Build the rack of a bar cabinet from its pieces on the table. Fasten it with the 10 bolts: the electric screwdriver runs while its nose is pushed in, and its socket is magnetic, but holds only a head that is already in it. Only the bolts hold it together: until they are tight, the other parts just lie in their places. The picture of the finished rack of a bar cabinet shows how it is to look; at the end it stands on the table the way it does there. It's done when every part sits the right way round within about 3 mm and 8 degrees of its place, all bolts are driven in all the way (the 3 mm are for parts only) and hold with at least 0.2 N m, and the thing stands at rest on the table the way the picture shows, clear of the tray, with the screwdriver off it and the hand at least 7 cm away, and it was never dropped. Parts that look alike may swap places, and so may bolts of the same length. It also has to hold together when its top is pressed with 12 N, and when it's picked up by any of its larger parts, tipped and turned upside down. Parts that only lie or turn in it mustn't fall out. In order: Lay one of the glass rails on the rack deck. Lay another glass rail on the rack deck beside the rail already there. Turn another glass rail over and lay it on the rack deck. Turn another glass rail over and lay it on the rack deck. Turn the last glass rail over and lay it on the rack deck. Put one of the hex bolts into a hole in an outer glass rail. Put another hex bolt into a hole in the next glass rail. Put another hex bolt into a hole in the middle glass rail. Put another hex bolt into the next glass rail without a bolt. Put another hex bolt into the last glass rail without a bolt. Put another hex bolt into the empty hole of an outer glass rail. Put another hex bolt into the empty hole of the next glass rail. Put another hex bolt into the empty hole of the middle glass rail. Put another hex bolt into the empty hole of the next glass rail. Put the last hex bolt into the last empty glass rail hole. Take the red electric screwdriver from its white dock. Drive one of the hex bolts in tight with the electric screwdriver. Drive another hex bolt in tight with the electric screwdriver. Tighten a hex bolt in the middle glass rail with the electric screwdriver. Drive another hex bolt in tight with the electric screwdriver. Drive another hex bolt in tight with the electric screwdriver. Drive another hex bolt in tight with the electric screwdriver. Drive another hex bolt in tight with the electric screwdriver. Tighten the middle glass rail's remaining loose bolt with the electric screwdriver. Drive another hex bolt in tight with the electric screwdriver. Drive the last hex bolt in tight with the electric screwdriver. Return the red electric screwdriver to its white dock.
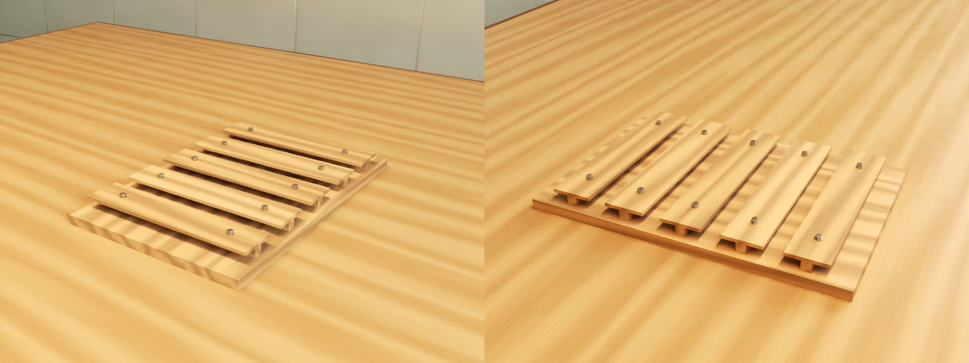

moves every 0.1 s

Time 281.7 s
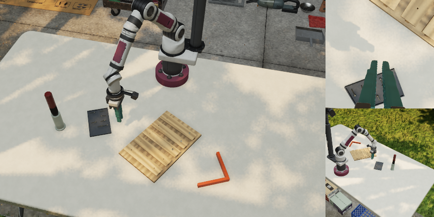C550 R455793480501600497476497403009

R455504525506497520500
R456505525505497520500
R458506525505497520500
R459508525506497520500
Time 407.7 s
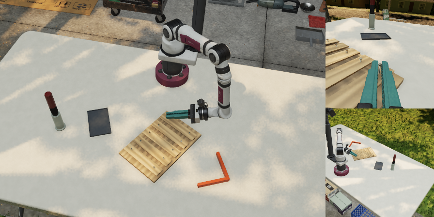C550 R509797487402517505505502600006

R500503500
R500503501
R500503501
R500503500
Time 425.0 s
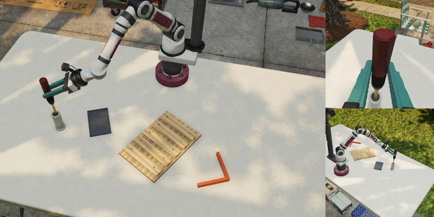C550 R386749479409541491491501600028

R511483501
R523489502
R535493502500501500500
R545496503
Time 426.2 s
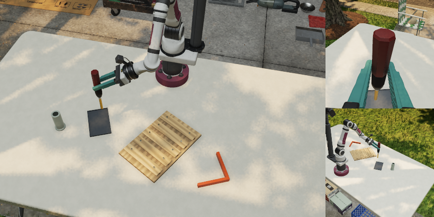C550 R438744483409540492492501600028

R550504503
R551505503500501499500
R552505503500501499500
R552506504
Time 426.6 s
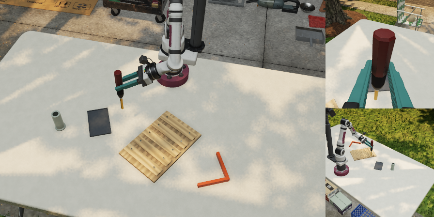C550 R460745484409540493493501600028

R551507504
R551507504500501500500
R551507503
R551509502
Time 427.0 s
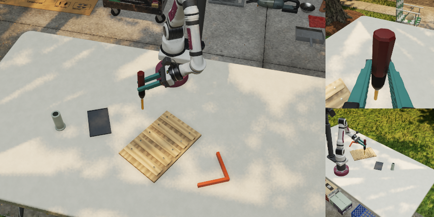C550 R482748486409540493493501600028

R549511501501501499500
R545512502
R539513502500501499500
R529513502
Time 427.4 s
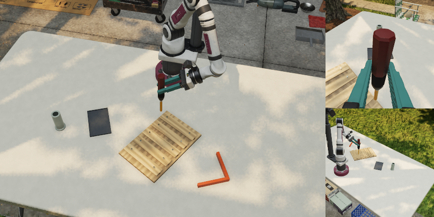C550 R499752486409540495494500600028

R519512502
R509510501500500500500
R503508500
hold
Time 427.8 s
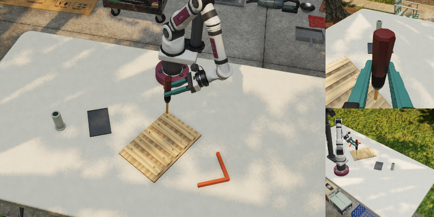C550 R506757487409541495495501600028

R500501500
hold
hold
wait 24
R500501500
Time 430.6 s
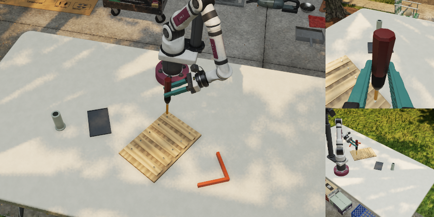C550 R506758487409541495495501600028

R500505500
R500508501
R500509500
R500508500
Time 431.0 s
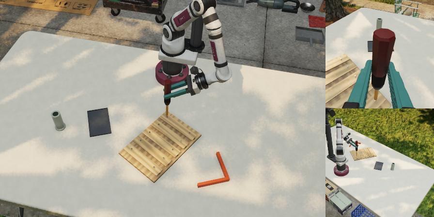C550 R506761487409540495495501600028

R500506500
R500505500
R500504500
R500503500
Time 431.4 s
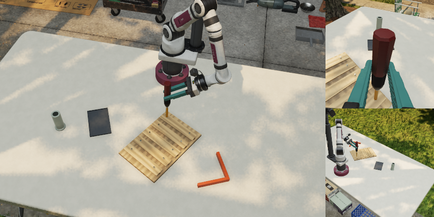C550 R505763487409541495495501600028

R500502500
R500502500
R500503500
R500504500
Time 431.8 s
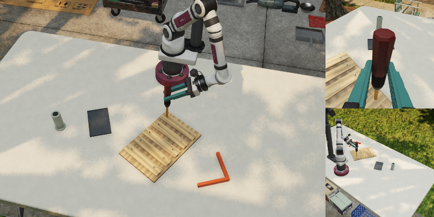C550 R506764487409541495495501600028

hold
R500502500
hold
R499501500
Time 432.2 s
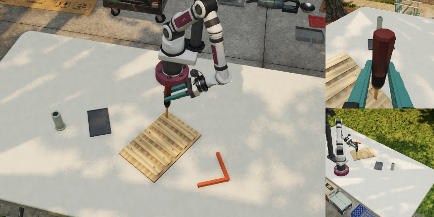C550 R506764487409540495495501600028

R499499500
R499498501
hold
R500500501
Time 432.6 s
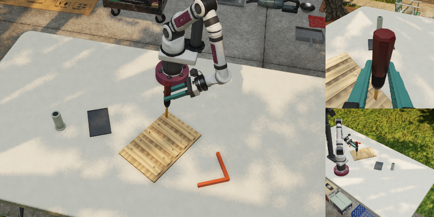C550 R505764487409541494495501600028

hold
hold
hold
hold
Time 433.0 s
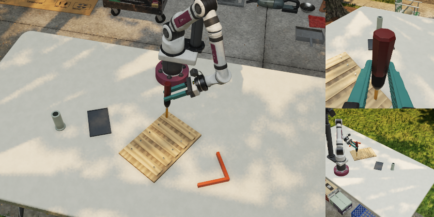C550 R506764487409541495495501600028

R500499500
R500498500
R500496500
R500496500
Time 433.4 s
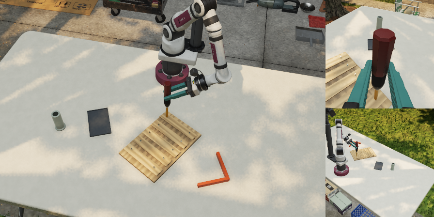C550 R506763487409541495495501600028

R500496501
R500495501
R500492500
R500490500
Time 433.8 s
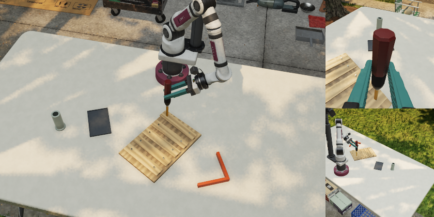C550 R506760487409541495495501600028

R500490501
R500490501
R500493500
R500497499500500501500
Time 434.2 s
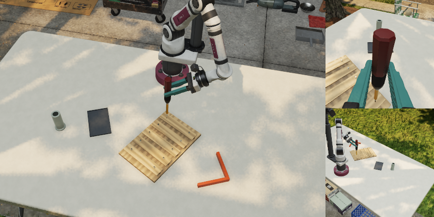C550 R506757487409541495495501600028

hold
hold
hold
hold
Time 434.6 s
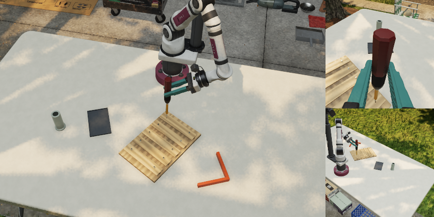C550 R506757487409540495495501600028

hold
hold
hold
hold
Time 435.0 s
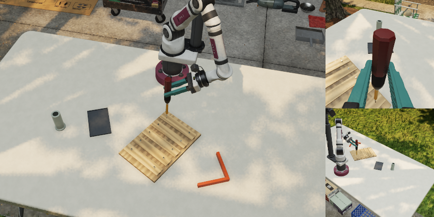C550 R506757487409540495495501600028

hold
hold
hold
hold
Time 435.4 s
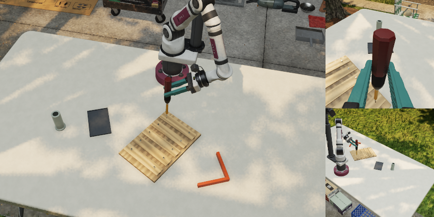C550 R506757487409540495495501600028

hold
hold
hold
hold
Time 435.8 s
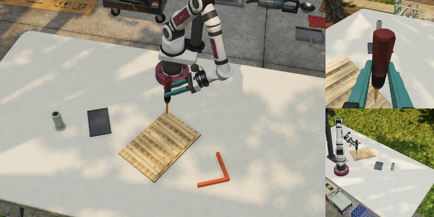C550 R506757487409540495495501600028

hold
hold
hold
hold
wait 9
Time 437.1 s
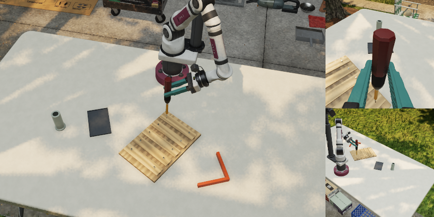C550 R506757487409540495495501600028

hold
hold
hold
hold
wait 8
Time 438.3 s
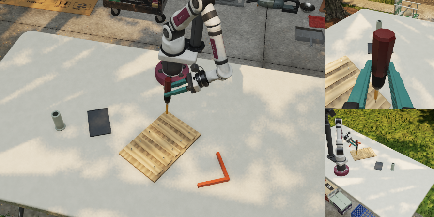C550 R506757487409540495495501600028

hold
hold
hold
hold
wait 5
